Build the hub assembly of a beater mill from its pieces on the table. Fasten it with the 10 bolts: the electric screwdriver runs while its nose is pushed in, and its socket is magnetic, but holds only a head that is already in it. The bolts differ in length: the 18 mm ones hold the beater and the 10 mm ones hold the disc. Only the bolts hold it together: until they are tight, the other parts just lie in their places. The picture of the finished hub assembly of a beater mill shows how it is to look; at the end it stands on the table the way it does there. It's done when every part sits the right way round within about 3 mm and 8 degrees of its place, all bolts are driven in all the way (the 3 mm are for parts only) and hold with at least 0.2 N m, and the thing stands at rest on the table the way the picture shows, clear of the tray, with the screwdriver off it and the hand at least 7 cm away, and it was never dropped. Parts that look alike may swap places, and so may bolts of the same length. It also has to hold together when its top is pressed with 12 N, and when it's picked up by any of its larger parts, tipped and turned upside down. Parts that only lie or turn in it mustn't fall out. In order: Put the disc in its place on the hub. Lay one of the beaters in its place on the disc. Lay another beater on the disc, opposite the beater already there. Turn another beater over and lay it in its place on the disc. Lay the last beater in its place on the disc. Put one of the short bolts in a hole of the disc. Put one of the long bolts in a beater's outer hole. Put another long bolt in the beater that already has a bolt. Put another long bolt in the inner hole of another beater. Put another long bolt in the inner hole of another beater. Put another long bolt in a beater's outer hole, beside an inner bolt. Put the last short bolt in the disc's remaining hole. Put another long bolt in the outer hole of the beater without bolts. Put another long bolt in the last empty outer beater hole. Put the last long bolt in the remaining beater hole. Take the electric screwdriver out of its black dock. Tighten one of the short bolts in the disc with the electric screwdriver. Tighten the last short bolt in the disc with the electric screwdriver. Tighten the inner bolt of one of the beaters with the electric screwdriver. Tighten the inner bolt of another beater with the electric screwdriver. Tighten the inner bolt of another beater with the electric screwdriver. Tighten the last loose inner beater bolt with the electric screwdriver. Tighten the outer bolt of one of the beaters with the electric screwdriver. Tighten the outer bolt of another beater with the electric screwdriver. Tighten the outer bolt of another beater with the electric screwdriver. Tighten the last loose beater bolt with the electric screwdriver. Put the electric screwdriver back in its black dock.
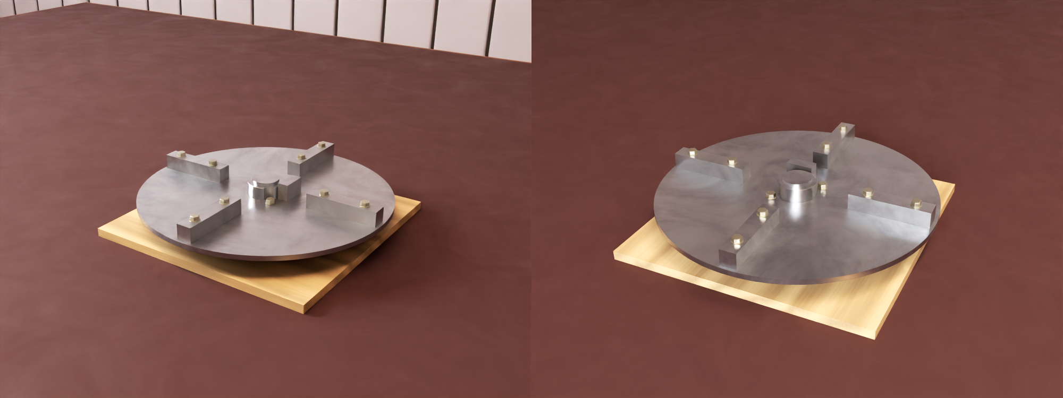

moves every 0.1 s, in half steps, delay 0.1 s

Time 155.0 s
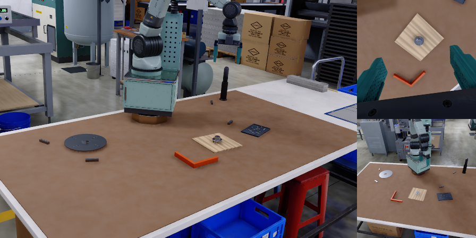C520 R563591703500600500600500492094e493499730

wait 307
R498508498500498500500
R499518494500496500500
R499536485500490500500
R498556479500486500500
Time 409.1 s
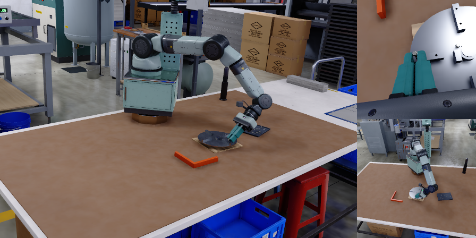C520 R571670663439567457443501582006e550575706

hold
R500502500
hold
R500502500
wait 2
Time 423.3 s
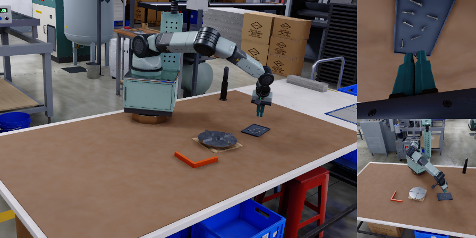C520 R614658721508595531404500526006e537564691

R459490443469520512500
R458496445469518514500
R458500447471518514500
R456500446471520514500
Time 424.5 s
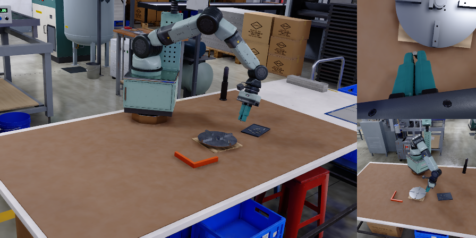C520 R585655686473591470425499566006e540546706

R452512456479520524500
R452524456479520524500
R454536456479518524500
R459546463481516523500
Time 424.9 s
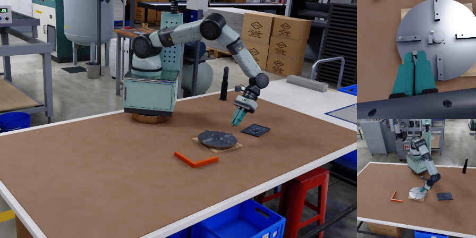C520 R575657676452579461436499577006e545554708

R469548473486512518500
R479540483492508511500
R489528492497504505500
R496514497
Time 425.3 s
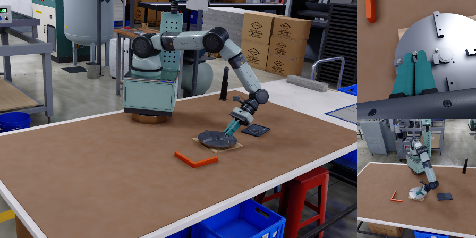C520 R567667670439567459444500583006e549568707

hold
hold
hold
hold
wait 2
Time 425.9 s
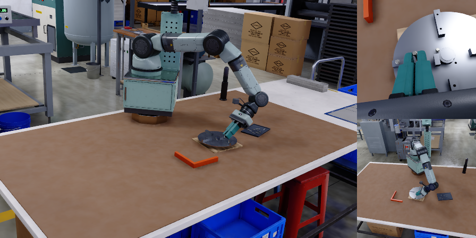C520 R567669670438567459444499583006e549570707

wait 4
R500502500
R500504500
R500504500
R500504500
R500504500
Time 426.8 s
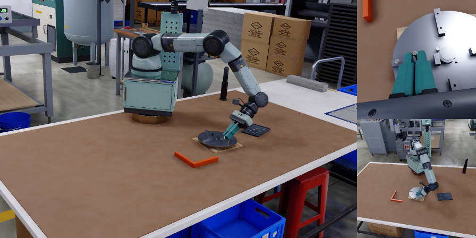C520 R567669670438567459444499583006e550570707

R500504500
R500504500
hold
hold
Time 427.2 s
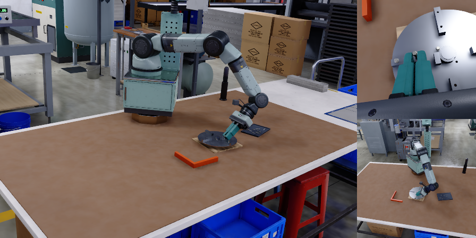C520 R567670670438567459444499583006e550571707

R500502500
hold
R500502500
hold
R500502500
hold
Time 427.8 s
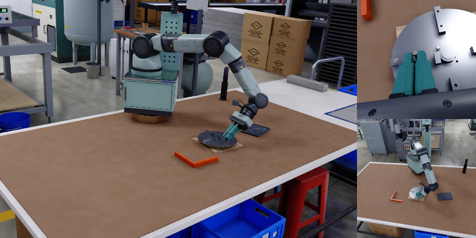C520 R567671670438567459444499583006e550571707

R500502500
hold
R500502500
R500504500
R500508500
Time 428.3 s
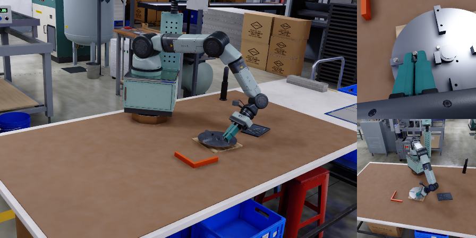C520 R567671670438567459444499583006e550572707

R500506500
hold
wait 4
R500500500500500500514
R500500500500500500506
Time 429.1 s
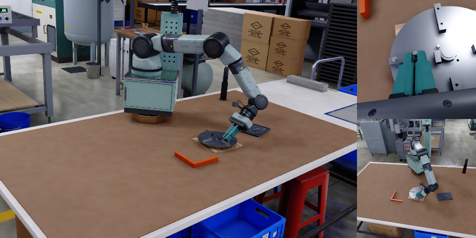C520 R567672670438567459444499583006e550573707

hold
hold
hold
hold
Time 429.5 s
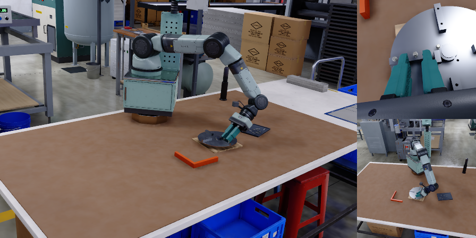C520 R567672670438567459444499583020e550573707

hold
hold
hold
hold
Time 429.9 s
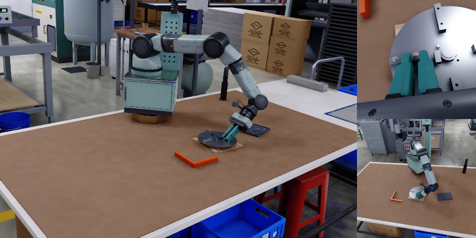C520 R567672670438567459444499583012e550573707

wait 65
R500498500
R500492500
R502484502500502500500
R504472503500504498500
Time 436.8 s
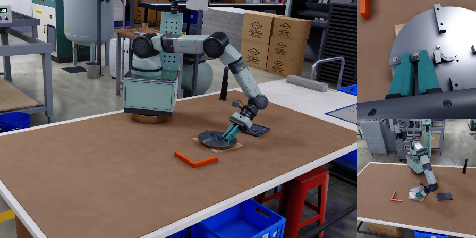C520 R567671670438567459444499583012e550572707

R511464506504506493500e488468489
R518458512506510489500
R525462517509514484500
R534470523513518478500
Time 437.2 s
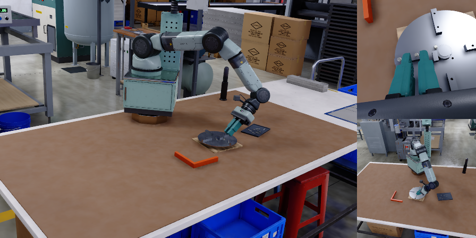C520 R569664671439571464448500586012e548566706

R536478526513522476500
R538488526513522474500
R537494528512522472500
R537496528510522471500
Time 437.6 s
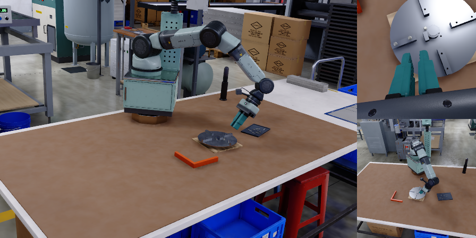C520 R577659677449583479461499592012e544560703

R537498530510522471500
R537496528508522473500
R537496528506522473500
R537496530506524471500
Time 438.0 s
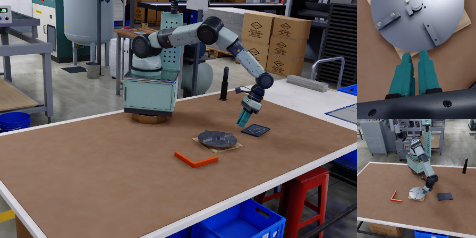C520 R585659683465593492477500597012e541555700

R535498529504522470500
R533498529504522470500
R532496531502522470500
R532494531500522469500
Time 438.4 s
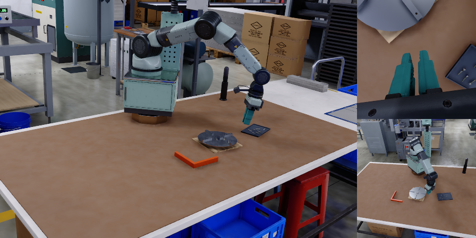C520 R592658689485599499494500600012e538550699

R532494533500522471500
R532496531498522471500
R532500533496522471500
R532502533496522471500
